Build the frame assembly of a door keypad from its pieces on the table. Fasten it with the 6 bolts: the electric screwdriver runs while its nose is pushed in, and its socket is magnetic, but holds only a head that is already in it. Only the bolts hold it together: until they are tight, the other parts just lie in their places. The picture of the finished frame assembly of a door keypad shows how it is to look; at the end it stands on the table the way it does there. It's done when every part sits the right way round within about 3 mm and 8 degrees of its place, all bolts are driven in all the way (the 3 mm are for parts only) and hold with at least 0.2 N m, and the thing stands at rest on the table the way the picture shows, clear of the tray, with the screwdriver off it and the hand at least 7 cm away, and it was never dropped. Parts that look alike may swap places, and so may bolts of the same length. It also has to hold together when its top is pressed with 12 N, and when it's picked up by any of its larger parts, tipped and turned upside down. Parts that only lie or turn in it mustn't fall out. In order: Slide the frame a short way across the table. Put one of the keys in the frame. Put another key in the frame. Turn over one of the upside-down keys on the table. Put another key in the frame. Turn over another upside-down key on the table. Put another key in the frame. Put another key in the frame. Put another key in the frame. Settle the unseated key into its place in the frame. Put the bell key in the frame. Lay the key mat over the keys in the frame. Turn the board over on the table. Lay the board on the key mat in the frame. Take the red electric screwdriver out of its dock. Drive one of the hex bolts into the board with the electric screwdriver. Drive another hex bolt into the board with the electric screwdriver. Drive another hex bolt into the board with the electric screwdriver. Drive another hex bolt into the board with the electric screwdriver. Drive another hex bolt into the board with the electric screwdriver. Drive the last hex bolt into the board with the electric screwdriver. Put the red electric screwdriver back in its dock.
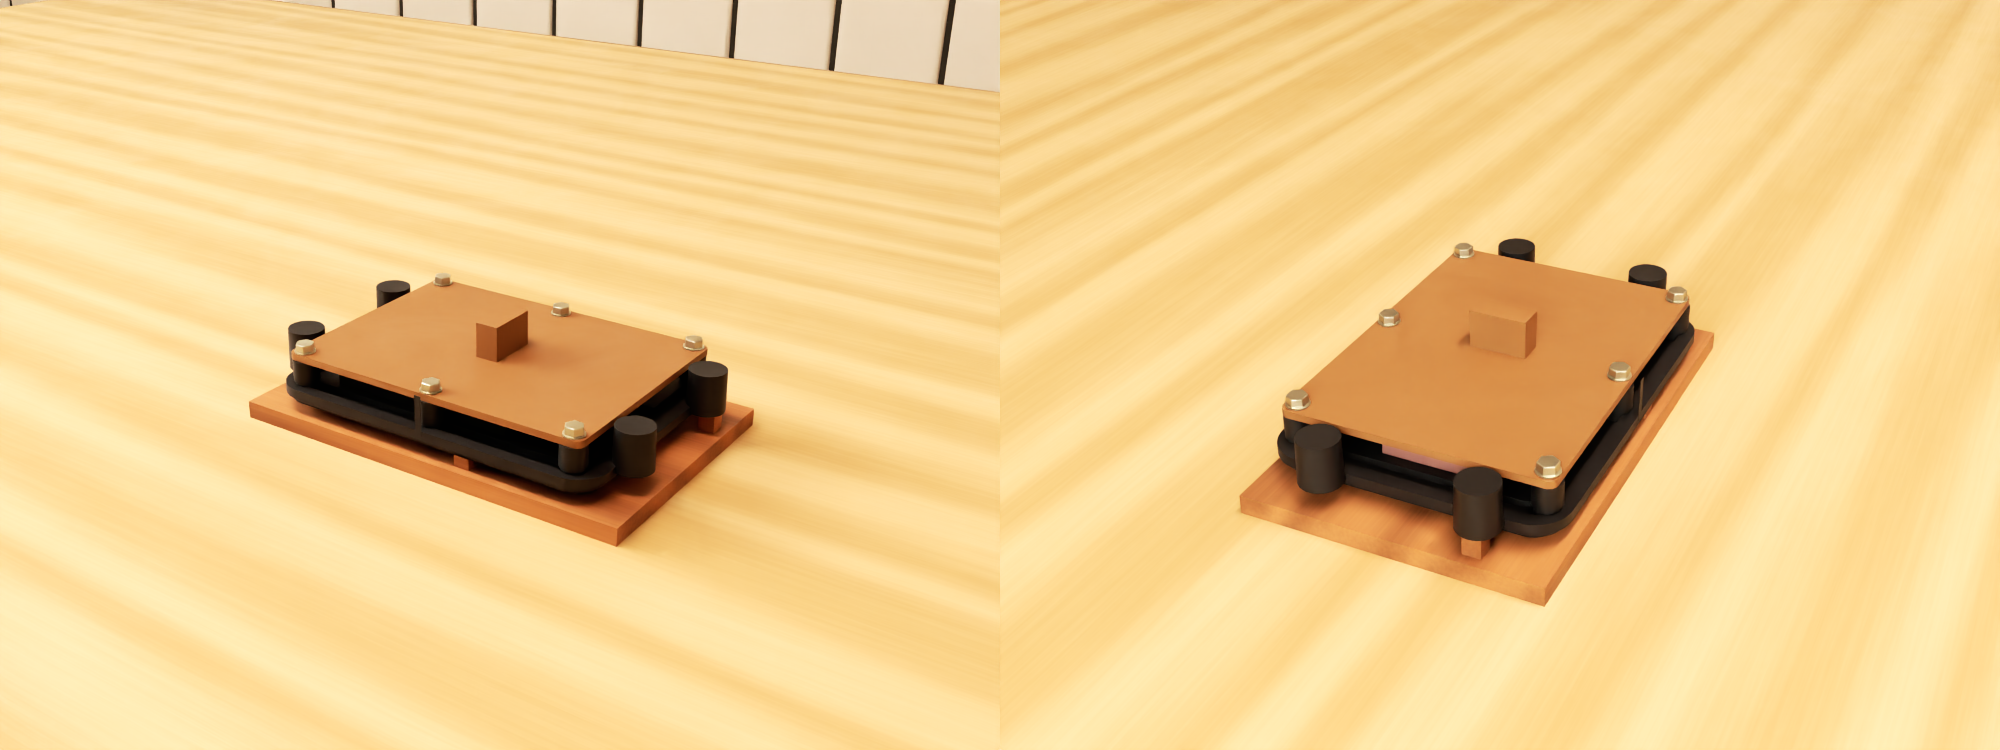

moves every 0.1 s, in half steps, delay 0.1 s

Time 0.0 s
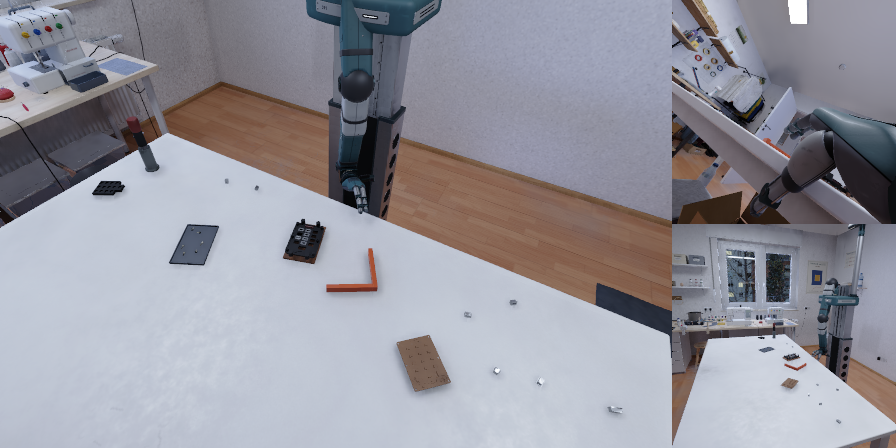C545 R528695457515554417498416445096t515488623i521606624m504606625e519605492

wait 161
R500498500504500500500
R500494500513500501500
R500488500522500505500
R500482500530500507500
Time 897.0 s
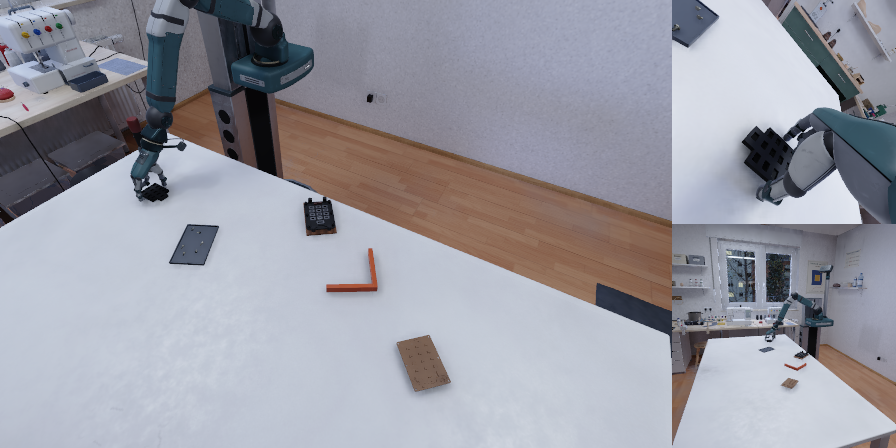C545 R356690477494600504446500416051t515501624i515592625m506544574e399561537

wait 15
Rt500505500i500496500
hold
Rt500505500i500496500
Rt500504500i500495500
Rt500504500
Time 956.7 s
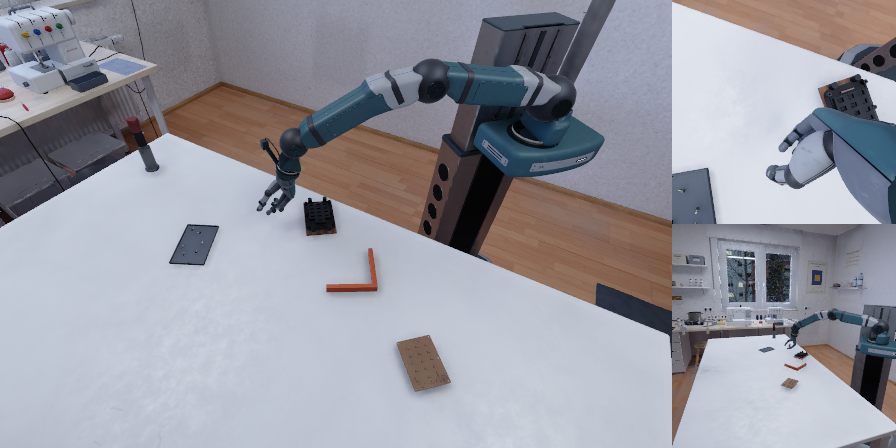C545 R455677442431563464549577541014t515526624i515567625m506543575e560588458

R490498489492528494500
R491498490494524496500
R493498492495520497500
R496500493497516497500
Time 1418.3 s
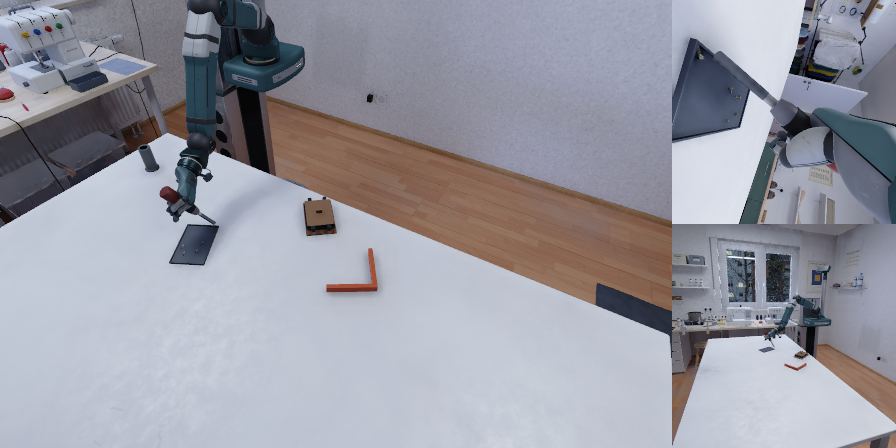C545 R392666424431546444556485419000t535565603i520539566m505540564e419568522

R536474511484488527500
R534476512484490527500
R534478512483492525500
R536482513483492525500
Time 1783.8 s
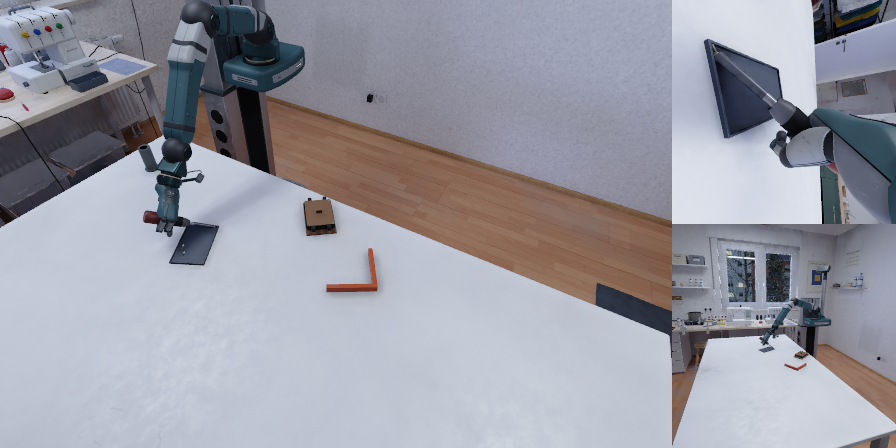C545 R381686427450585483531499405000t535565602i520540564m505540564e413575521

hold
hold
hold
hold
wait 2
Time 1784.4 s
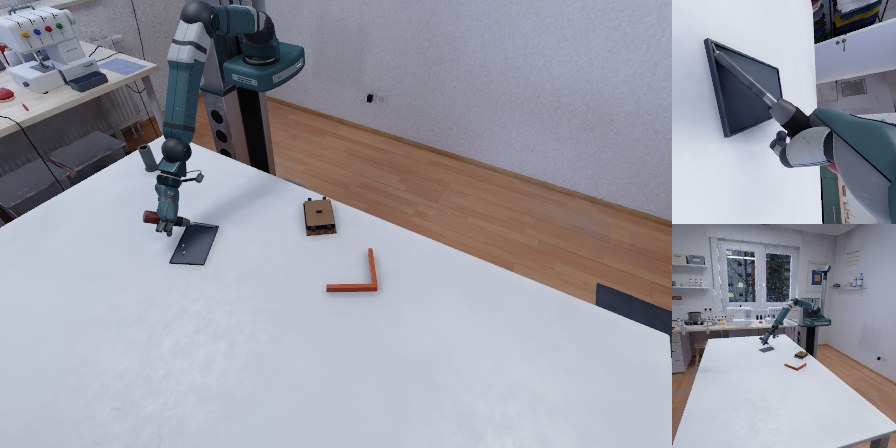C545 R381686428450585483531499405000t535565602i521540564m505540564e413575521

hold
Ri502509493
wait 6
Ri501509493
hold
hold
hold
Ri500509493
R507498495503498501500
R509498490507494502500
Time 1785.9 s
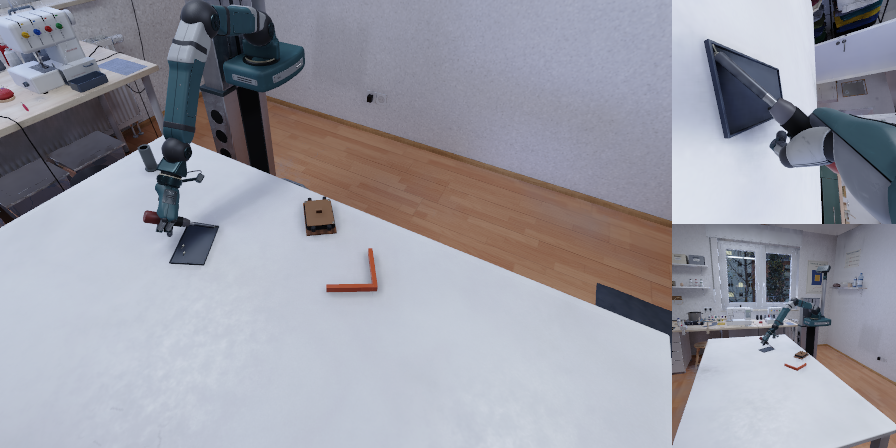C545 R381686427450585483531499405000t535565602i520540564m505540564e413575521

R512498485510490505500
R513498483510488505500
R513498483510488505500
R514496485510488505500i502509494
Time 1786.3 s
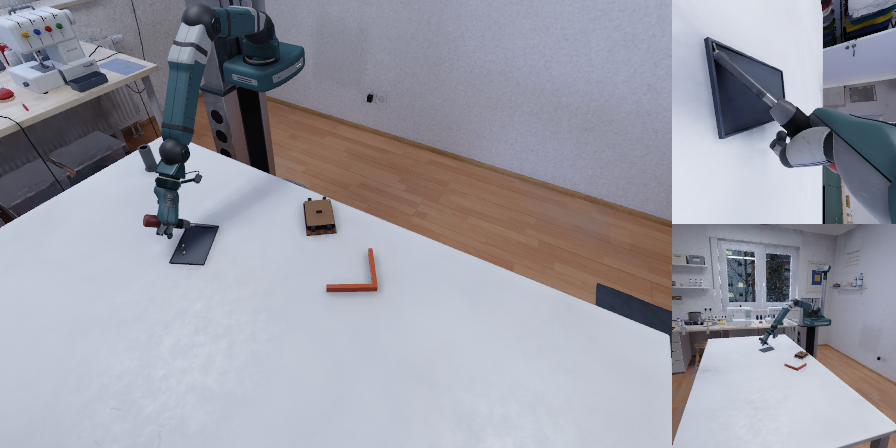C545 R382686425448584485536506407000t535565602i520540564m505540564e414578520

R516494484510488505500
R516496484508488506500
R515496482508488506500
R515496482508488506500
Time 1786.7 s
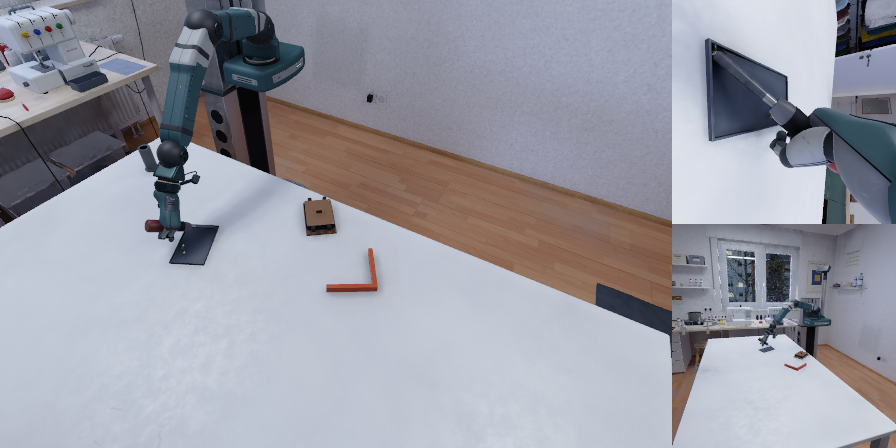C545 R383686422445583487543514411000t535565602i520540565m505540564e415580518

R516496484506488504500
R516496484506488504500
R516494484506488506500
R514496487506488504500
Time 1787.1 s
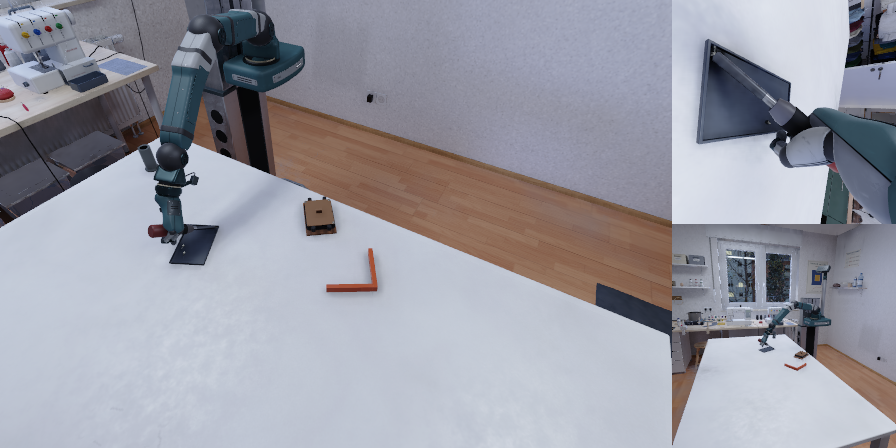C545 R386686418443581486550521416000t535565602i520540565m505540564e416584517

R514496487506488504500
R516496486504488505500
R516496486504488505500
R515498488504488505500
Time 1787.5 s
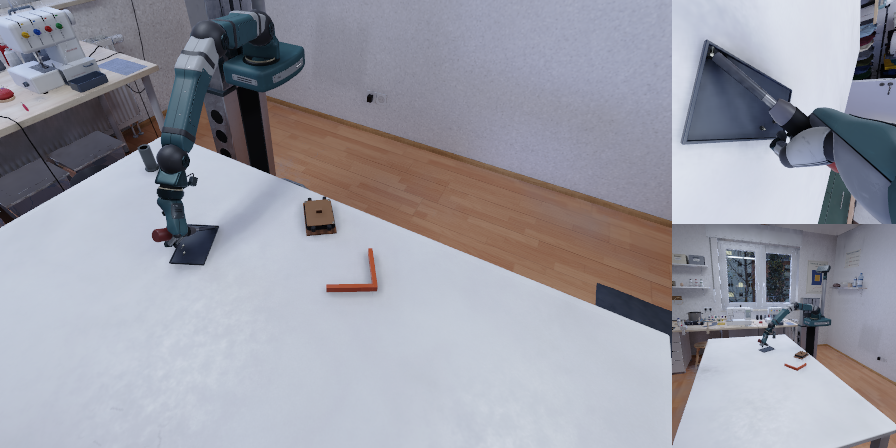C545 R389685414440579484557528423000t535565602i520540565m505540564e418587516

R515498488504488505500m501505496
R516496490504488505500
R513498494503490503500
R508500497
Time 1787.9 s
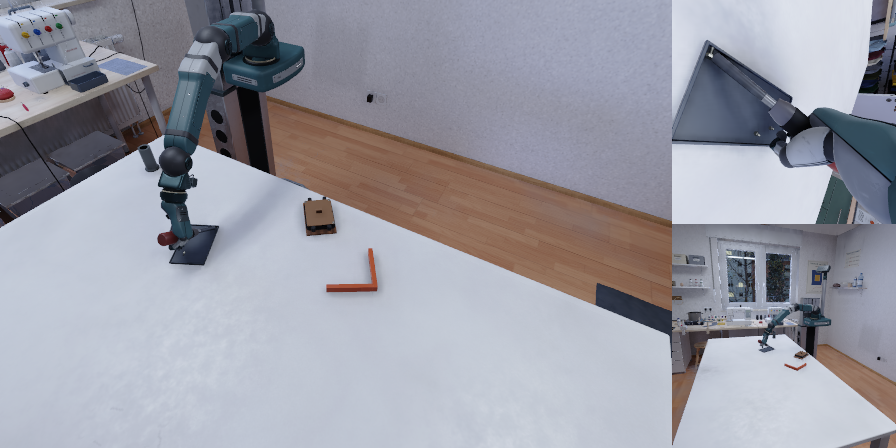C545 R392684412438576481563533430000t535565602i520540565m506540564e420590515

Rm500505496
R501496502499500498500
R501494502i501509493
R501494502
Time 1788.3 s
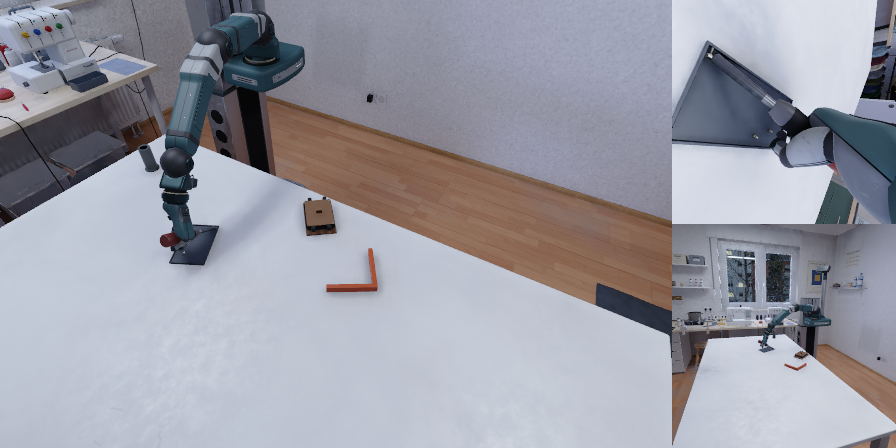C545 R393684411438576480564535432000t535565602i520540565m506540564e420591515

R498494501
R500494500m500505496
R502494499
R501496497
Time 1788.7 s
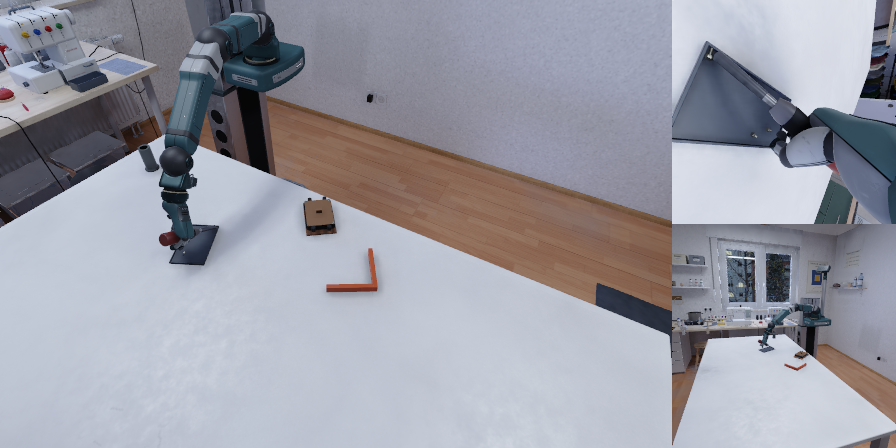C545 R392684411438576480564534431000t535565602i520540564m505540563e420590515

R501496496
R499496496
R499492496
R498490494
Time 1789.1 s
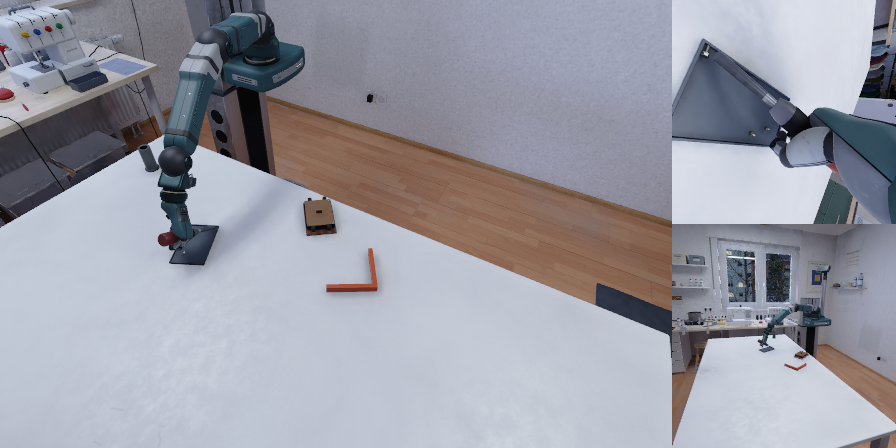C545 R392683410438576480564534431000t535565602i520540564m505540563e420591515

R500486494498500501500
R504480499494498502500
R510470503489496504500
R517466507481494507500
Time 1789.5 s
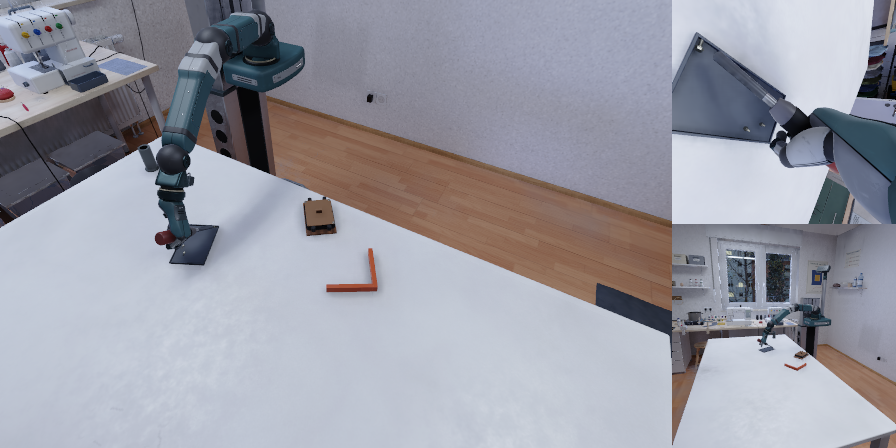C545 R391680409437574478564534431000t535565602i520540564m505540563e420589515

R520466510474492509500
R522466514470492511500i502509494
R523466517470492511500
R524466521470492511500
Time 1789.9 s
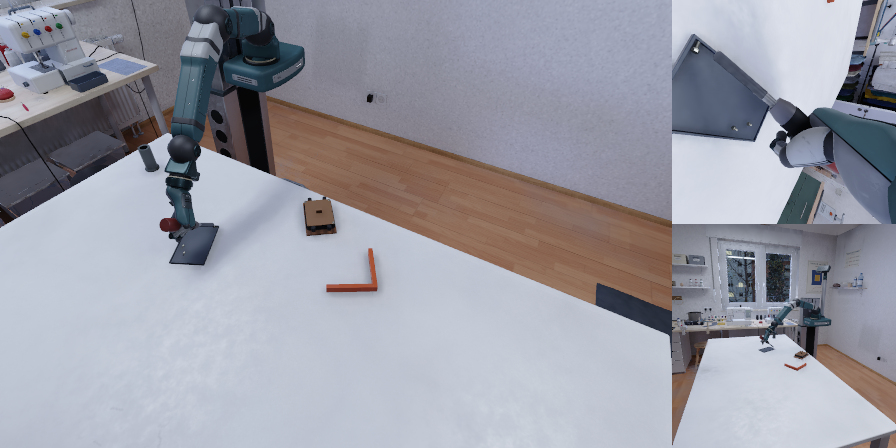C545 R395673411434564462565525429000t535565602i520540564m505540563e422576518

R523468524468492511500i501509494
R522470526469492513500
R520472527469492513500
R520472527469494513500
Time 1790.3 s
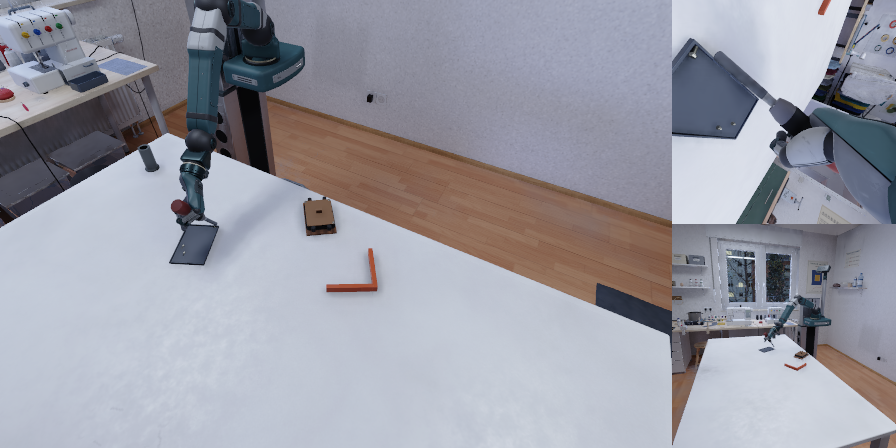C545 R399665415431547444568514428000t535565602i521540564m505540563e424567521

R521476529469494513500
R519476531467494514500
R517478532469496513500
R517482532472496510500
